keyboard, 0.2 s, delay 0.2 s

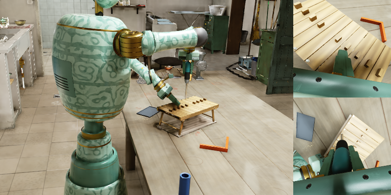R 243 468 1751, 0 100 1, 100 0 -5, 31. L 185 617 1635, 73 64 -23, -31 0 -95, 0. Base. Camera 1507, 1 34 94, 100 -2 0

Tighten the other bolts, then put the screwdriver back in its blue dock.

R> x31 L> z2
